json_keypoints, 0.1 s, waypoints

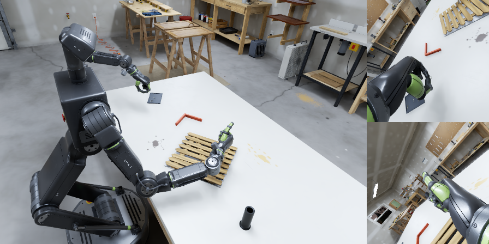R 586 -266 215, 25 96 10, 95 -26 15, 0, tips 68 94 79, 22 36 67, 6 32 58, -11 29 54, -27 36 68. L 401 292 172, 0 0 -100, -82 58 0, 0, tips 18 -40 106, 19 -52 108, 7 -44 69, -10 -41 61, -22 -40 56. Base. Camera -54 -1002 942, 41 70 -59, 88 -48 4
{"right": {"points": [556.8, -382.0, 204.0, 576.8, -263.6, 214.0, 595.9, -268.8, 217.0], "thumb": [67.6, 93.7, 79.2], "index": [22.1, 35.9, 66.8], "middle": [5.6, 31.5, 58.3], "ring": [-11.0, 28.9, 54.5], "little": [-27.3, 35.6, 68.2]}, "left": {"points": [401.4, 292.1, 292.3, 392.9, 297.9, 172.3, 409.3, 286.4, 172.3], "thumb": [17.9, -39.7, 106.2], "index": [19.1, -52.2, 107.7], "middle": [6.7, -44.0, 69.3], "ring": [-9.8, -41.0, 61.1], "little": [-21.6, -40.1, 55.5]}, "base": [0.0, 0.0, 0.000]}

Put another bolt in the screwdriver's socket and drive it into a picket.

{"right": {"points": [558.2, -381.9, 196.8, 577.0, -263.5, 208.6, 596.4, -268.6, 211.6], "thumb": [64.7, 95.2, 79.4], "index": [22.6, 37.4, 63.0], "middle": [5.4, 35.7, 56.1], "ring": [-11.2, 31.4, 52.3], "little": [-27.5, 36.7, 65.7]}, "left": {"points": [402.4, 291.0, 292.1, 393.6, 297.1, 172.2, 410.3, 285.3, 172.1], "thumb": [18.0, -40.5, 106.0], "index": [19.2, -50.6, 106.6], "middle": [6.7, -43.9, 68.2], "ring": [-10.5, -41.0, 60.3], "little": [-21.5, -40.2, 54.3]}, "base": [0.2, 0.0, 0.000]}
